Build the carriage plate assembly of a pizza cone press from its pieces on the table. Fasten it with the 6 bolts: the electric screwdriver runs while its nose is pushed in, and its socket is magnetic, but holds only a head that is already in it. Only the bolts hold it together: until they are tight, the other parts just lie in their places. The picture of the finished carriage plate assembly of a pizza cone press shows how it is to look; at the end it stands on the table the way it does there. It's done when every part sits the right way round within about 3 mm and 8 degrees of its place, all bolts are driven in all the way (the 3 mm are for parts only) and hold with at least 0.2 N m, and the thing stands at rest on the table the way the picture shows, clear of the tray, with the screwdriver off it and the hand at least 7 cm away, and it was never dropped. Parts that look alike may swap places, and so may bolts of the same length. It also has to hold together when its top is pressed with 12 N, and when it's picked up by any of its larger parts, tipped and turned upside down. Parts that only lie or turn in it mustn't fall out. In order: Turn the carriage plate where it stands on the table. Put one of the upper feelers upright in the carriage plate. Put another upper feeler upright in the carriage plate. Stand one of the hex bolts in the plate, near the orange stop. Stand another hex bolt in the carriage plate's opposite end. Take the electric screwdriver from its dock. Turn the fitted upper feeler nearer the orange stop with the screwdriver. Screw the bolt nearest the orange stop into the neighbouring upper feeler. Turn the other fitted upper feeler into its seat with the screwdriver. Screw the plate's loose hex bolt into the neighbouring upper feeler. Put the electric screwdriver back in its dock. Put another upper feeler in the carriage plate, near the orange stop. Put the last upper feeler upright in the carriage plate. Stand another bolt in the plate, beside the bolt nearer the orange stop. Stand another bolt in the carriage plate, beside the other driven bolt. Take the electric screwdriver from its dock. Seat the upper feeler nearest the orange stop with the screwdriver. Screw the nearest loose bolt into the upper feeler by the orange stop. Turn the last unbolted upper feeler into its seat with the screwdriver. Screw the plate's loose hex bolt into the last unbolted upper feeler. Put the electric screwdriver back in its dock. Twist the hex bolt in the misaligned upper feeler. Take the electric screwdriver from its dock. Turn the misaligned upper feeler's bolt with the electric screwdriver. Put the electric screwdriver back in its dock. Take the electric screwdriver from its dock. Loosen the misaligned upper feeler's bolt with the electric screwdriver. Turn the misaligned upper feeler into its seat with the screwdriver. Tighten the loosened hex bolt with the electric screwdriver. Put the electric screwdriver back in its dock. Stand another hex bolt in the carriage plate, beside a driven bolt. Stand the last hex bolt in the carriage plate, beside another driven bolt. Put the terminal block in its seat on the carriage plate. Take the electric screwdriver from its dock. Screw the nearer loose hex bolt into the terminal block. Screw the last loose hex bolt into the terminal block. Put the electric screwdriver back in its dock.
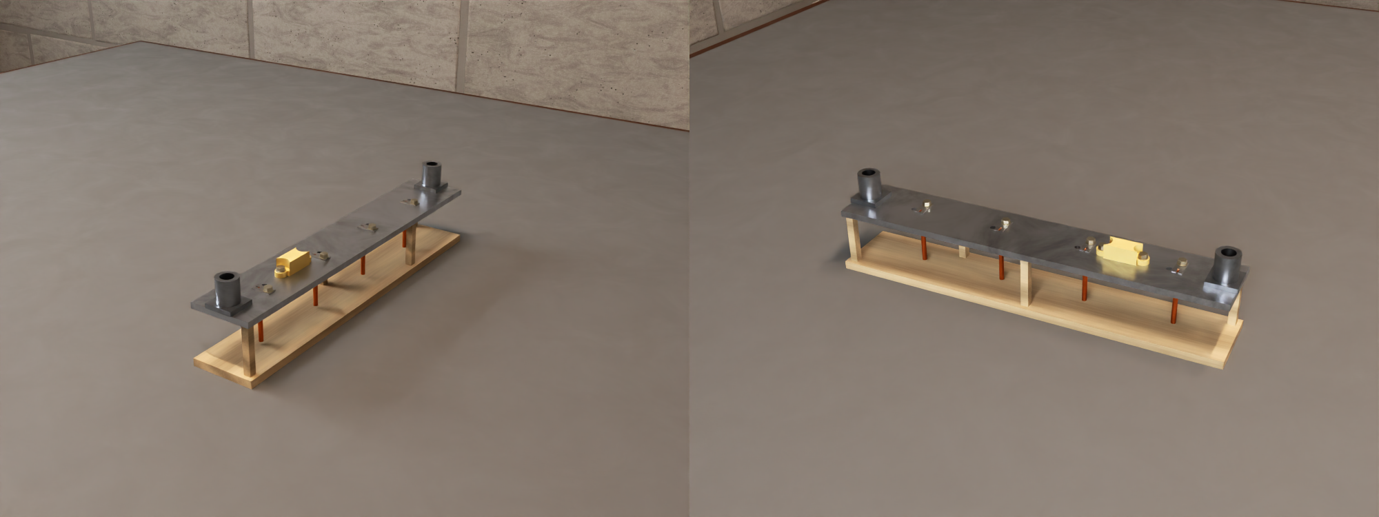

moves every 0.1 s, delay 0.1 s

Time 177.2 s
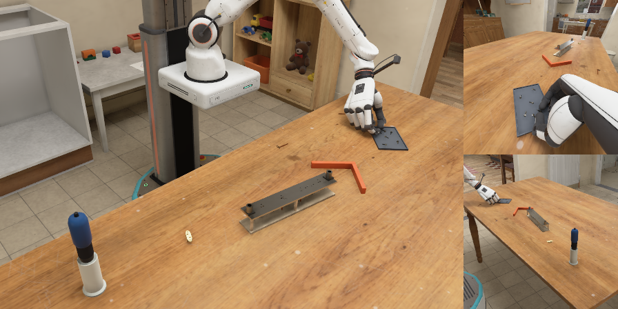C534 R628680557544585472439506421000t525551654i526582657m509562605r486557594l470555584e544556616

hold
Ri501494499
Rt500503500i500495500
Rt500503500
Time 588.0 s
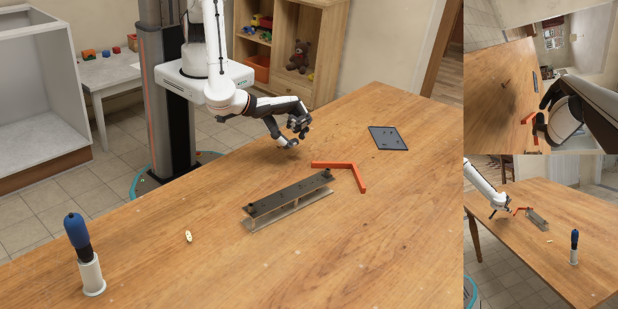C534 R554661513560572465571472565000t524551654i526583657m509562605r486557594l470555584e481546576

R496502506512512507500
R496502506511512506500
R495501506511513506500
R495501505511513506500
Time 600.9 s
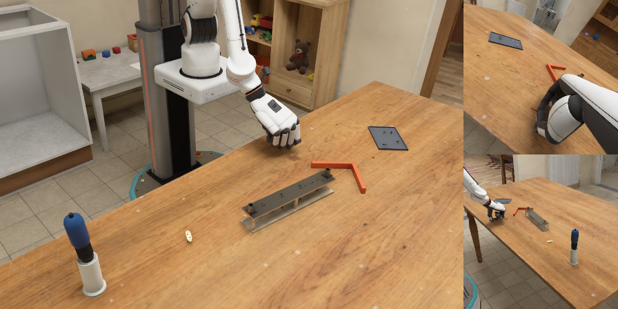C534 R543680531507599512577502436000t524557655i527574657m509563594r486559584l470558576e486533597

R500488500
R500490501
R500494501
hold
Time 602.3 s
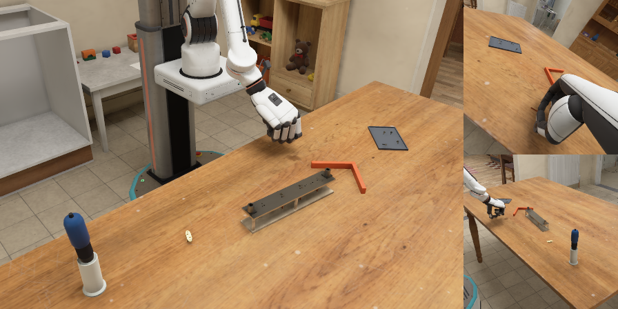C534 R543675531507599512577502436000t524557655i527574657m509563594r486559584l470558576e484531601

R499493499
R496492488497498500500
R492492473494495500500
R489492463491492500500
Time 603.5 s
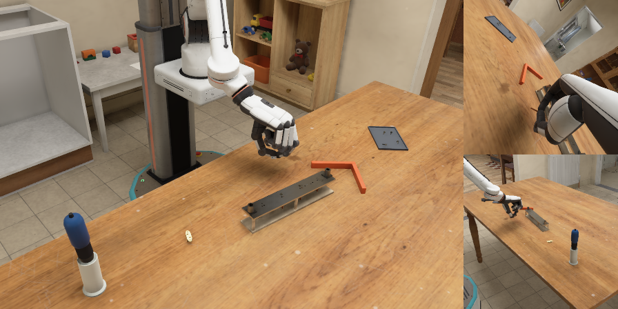C534 R534664490506595470595485472000t524557654i527574657m509563594r486559584l470558576e480537588

R493492464485491502500
R493493464485491503500
R491494465484490503500
R491495466484491503500
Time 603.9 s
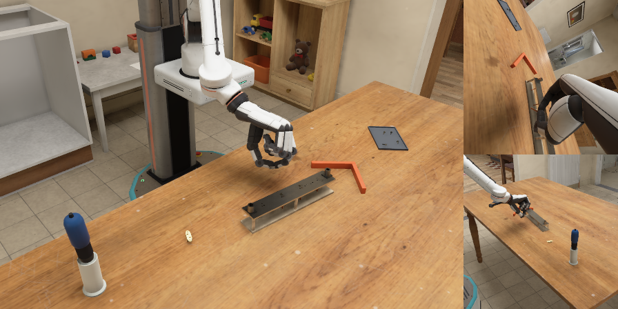C534 R531661472508587451598485490000t524557654i527574656m509563594r486559584l470558576e479542581

R492496467484491503500
R494495467484491503500
R493494468484492503500
R492494468484492504500
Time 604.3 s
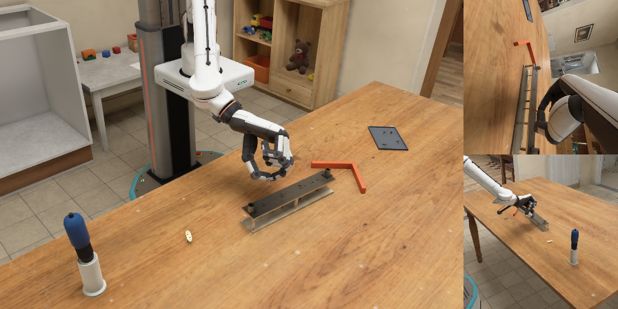C534 R528659457513573433599490508000t524557654i527574656m509563594r486559584l470558576e477548574

R492495469484492504500
R493497473486494503500
R495500479490496502500
R497502488494498501500
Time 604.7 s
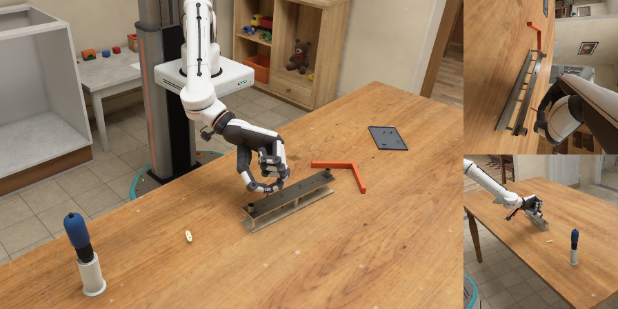C534 R525657444517560422598497519000t524557654i527574656m509563594r486559584l470558576e475555567

R498503496
R499501501
hold
hold
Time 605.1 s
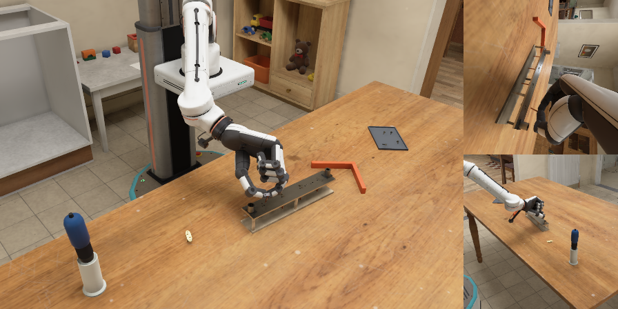C534 R524658441518556419598499521000t524557654i527574656m509563594r486559584l470558576e474558565

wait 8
Rt501504498
hold
Ri500498500
hold
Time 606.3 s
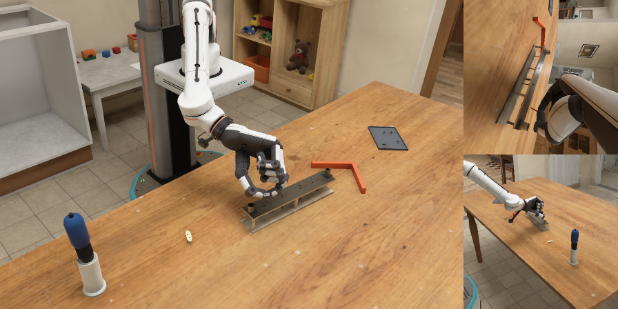C534 R524658441517556419598499521000t524557654i527574656m509563594r486559584l470558576e474558565

hold
R500500502499500500500t501505497i501498499m500500499r500501499
R499501503496500499500i501497499m500500498r500501497l500501498
R498502505492500498500m500501497
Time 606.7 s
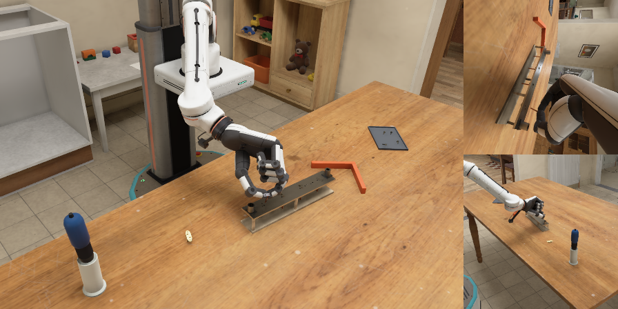C534 R524658441517556419598499521000t524557655i527574657m509563594r486559584l470558576e474558565

R498505509488500497500m500501497r500501497l500501498
R498506509487500497500m500501497l500501498
R498505505491500499500r500501498
R498503502496500500500
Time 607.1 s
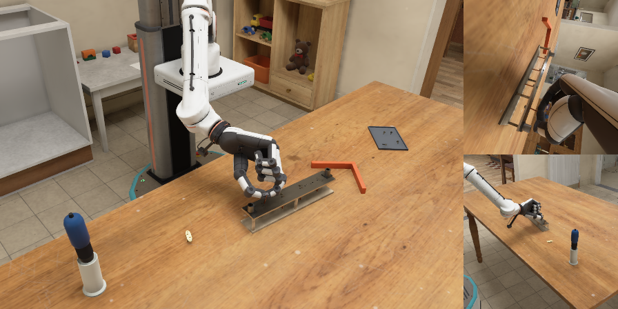C534 R524660443519542412598499521000t524557655i527574657m509564590r486560581l469559573e474558565

R500502502i500498499
Rt501506497
hold
hold
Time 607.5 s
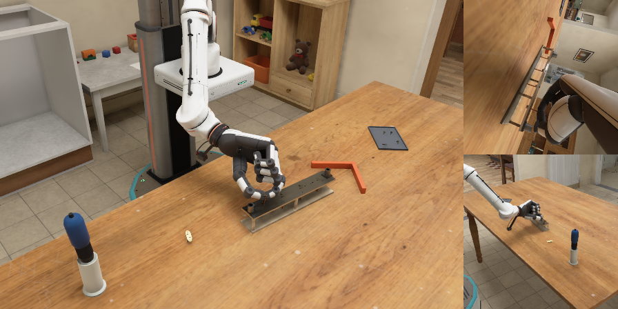C534 R524661444519539410598500521000t524557655i527574657m509564589r486561580l469560572e474558564

hold
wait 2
R500500502500500499500
R500499501
hold
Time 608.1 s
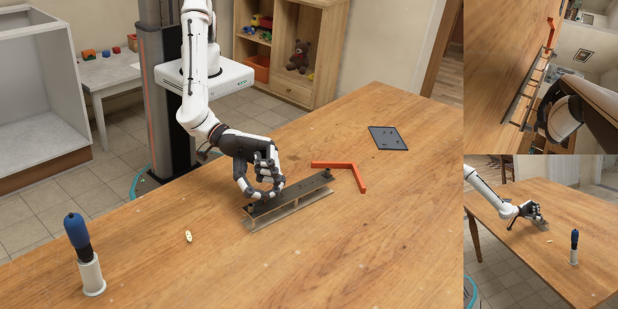C534 R524661444519539410598500521000t524558655i527574657m509564589r486561580l469560572e474559564

R501500500
R501500500
R501499499
hold
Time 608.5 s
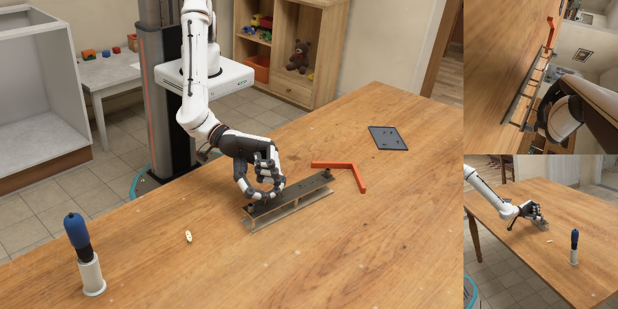C534 R524661443520539410598499521000t524558655i527574657m509564589r486561580l469560572e474559564

R500499499
R500498499
R500499499
R500499499
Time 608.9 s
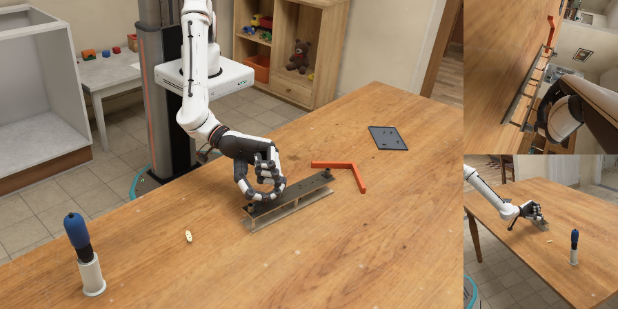C534 R524661443520539410598499521000t524558655i527574657m509564589r486561580l469560572e474559563

R500500499
hold
R500500501
R500500502t501504497m500499501r500500501l501499501
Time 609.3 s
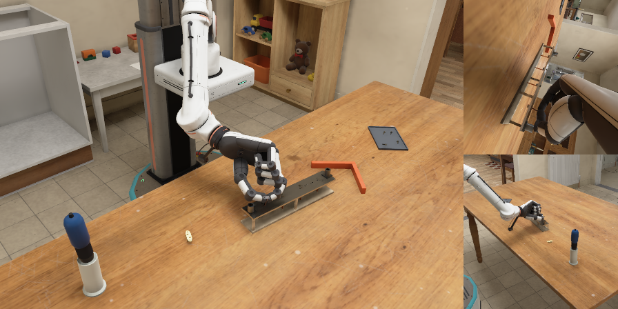C534 R524661442520539410598499521000t524558654i527574657m509564589r486561580l469560572e474560563

R500500503m500499502r500500502l501499502
R499499503m500499503
R499500504
R499500504m500501500r500500499
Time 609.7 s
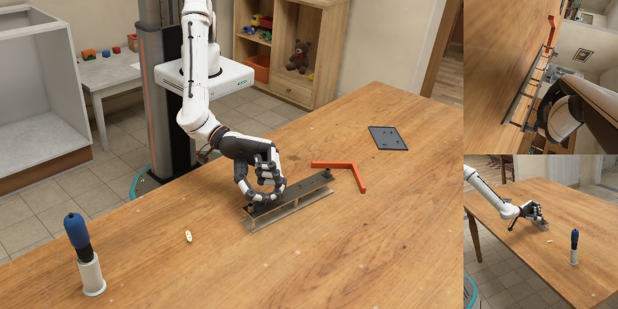C534 R524661443520539410598499521000t524558654i527574657m509563591r486560581l469559574e474560563

R499499504m500501498l500500499
Rr499501498
R500499502m500500498l500501499
hold
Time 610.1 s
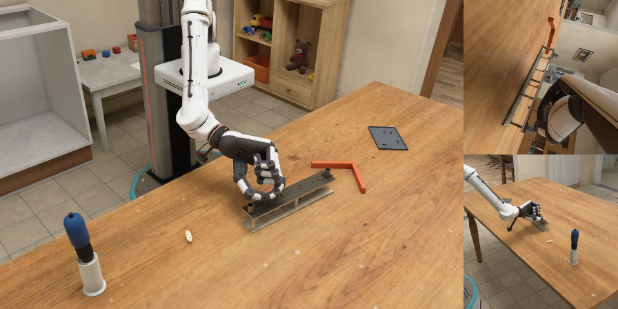C534 R524662444520539410598499521000t524558654i527574657m509564590r486560581l469559573e474559563

R500499502l501501499
hold
hold
hold
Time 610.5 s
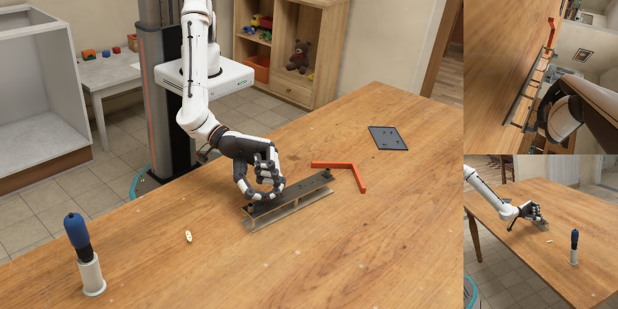C534 R524662444520539410598499521000t524558654i527574657m509564589r485561580l469560572e474559563

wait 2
R500499501499501500500
R500499501498501499500
R499499503496500499500
R499499504493500499500
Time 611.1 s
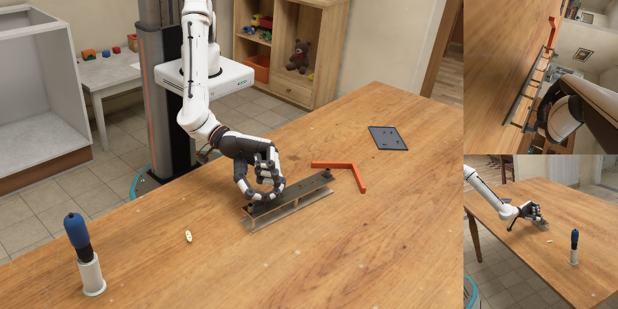C534 R524662444519538409598499520000t524558654i527574657m509564589r485561580l469560572e474559563

R499499504493500499500
R498500504494500499500
R498500503495500499500
R499500502
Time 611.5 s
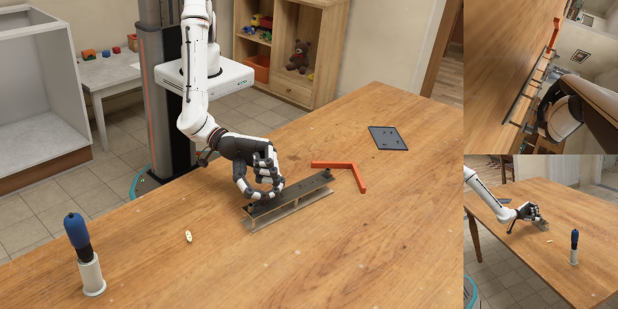C534 R523662445520529406598499520000t524558654i527574657m509564589r485561580l469560572e473560563

Rt501504498i500497498
R500500502
hold
R500500501
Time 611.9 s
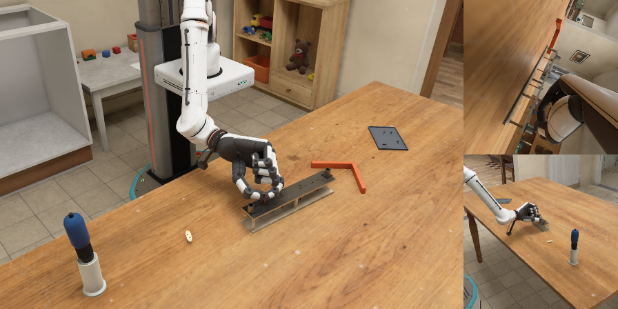C534 R523662445520527406598499520000t524558654i526574657m509564589r485561580l469560572e473561562

R500500500
R500499500i501496498
R500498500
R500498499
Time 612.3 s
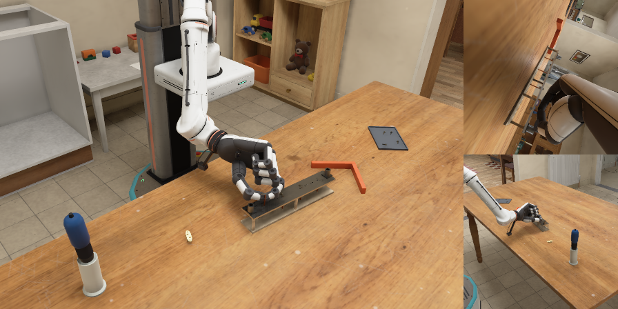C534 R523663445520527406598499520000t524559654i526574657m509564589r485561580l469560572e473561562

hold
hold
hold
hold
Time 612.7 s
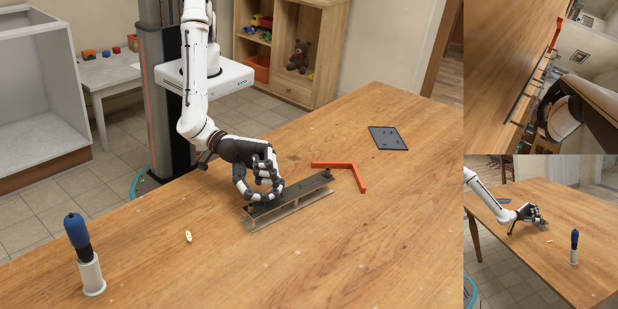C534 R523662444520527406598499520000t525559654i527574657m509564589r485561580l469560572e473562562

hold
R500499501
R500500501501500500500
hold
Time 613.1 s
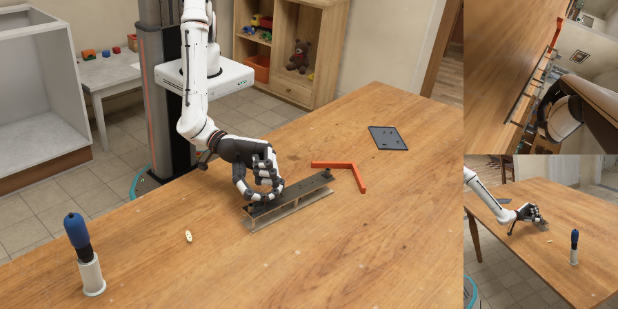C534 R523662444520527406598499520000t525559654i527574657m509564589r485561580l469560572e473562562

R500501501501500500500
R500502502502500500500
R500503502
R500502501501499501500
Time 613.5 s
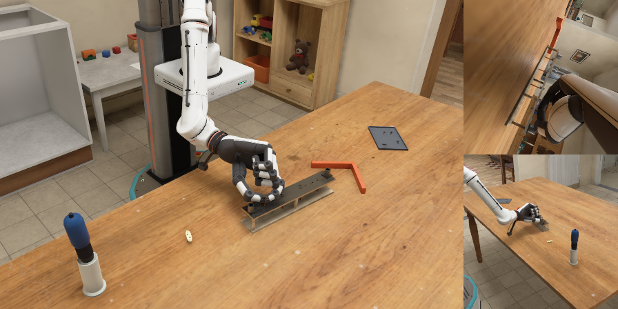C534 R523663444520529406598498520000t525559654i527574657m509564589r485561580l469560572e473562561

R500502501
R499500501501500500500
hold
hold
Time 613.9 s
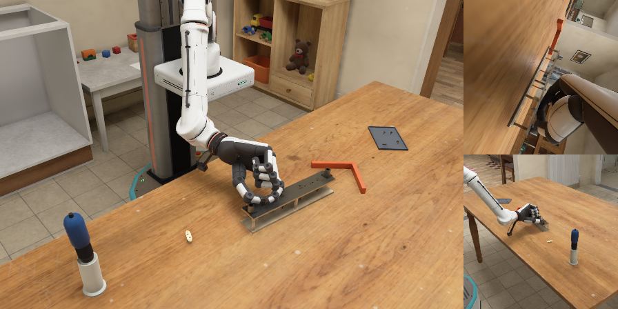C534 R523665444520530407598499521000t525559654i527574657m509564589r485561580l469560572e473562561

R500499502
hold
Rt500502499i500498499
Rt500501500i500499500
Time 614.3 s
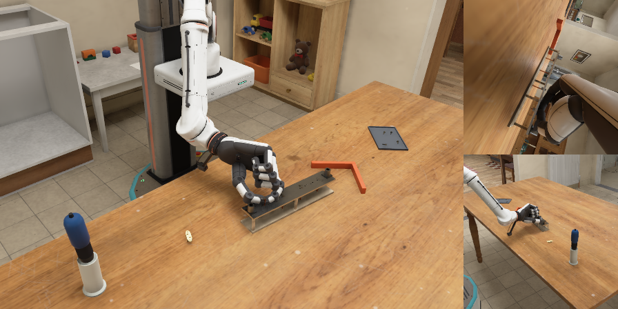C534 R523665444520531407598499521000t525559654i527574657m509564589r485561580l469560572e473562561

Rt500499500i500501500l500500501
Rt500498500i500502500l500500501
Rt500497500i500503500l501500500
Rt500494500i499507500m500498504r500498503l501498503
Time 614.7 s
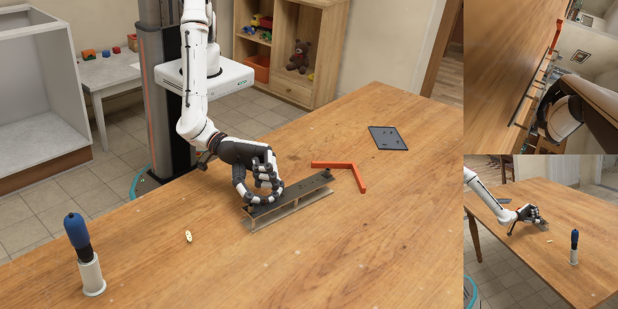C534 R523665445520531407598499521000t524558654i527575657m509564589r485561580l468560573e473562561

Rt500491501i499509500m500499506r501497505l500499504
Rm500499508r501496506l501497507
Rm500500509r500498508l500499505
Rt500499500m500500509l500500504
